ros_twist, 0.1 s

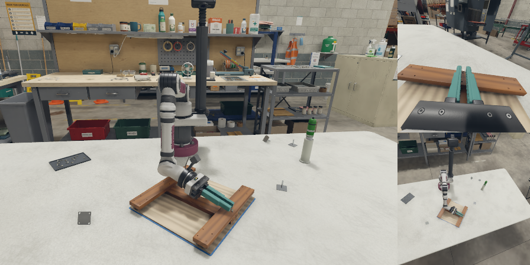R 517 110 813, 62 74 -24, 77 -64 1, 10. Camera 1093 -66 1278, -92 13 -36, 13 99 2

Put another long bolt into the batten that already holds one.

twist: {linear: {x: -0.042, y: -0.087, z: 0.022}, angular: {x: 0.06, y: 0.18, z: -0.09}}
gripper: {position: 0.010}
